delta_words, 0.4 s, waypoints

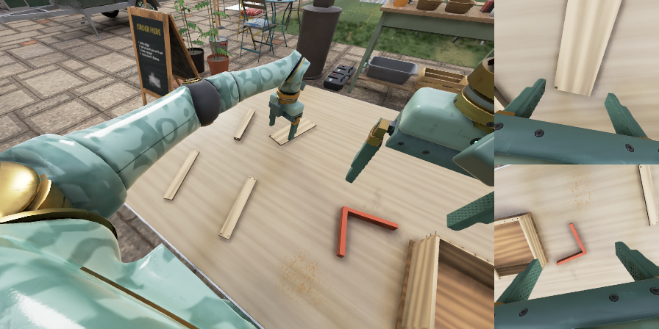R 202 204 122, 0 100 0, -82 0 57, 110. L 124 418 519, 0 100 0, 59 0 -81, 89. Base. Head 35 50. Camera 468, 0 77 64, 100 0 0

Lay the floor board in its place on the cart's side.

L left 2 down 35 away 1 E499500
